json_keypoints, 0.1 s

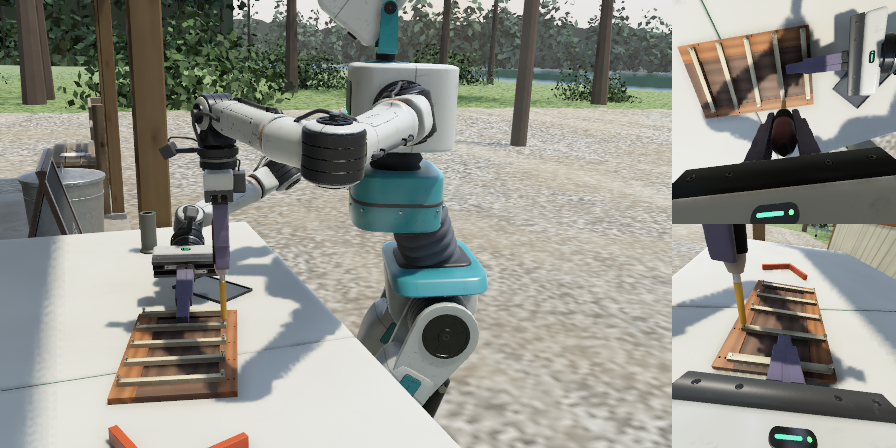R 454 269 783, -12 88 -46, 99 13 0, 0. L 374 289 902, -2 0 -100, 14 -99 0, 30. Base. Camera 201 1351 1257, -3 -97 -26, -100 2 2
{"right": {"points": [468.2, 163.2, 838.4, 444.3, 267.3, 782.8, 464.1, 269.9, 782.8]}, "left": {"points": [375.5, 289.3, 1022.5, 377.1, 264.6, 902.4, 370.3, 314.0, 902.5]}, "base": [0.0, 0.0, 0.000]}

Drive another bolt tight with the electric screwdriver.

{"right": {"points": [468.3, 161.1, 825.9, 444.3, 263.0, 766.3, 464.2, 265.6, 766.2]}, "left": {"points": [375.6, 290.5, 1017.5, 374.8, 280.2, 897.5, 372.0, 300.4, 897.5]}}
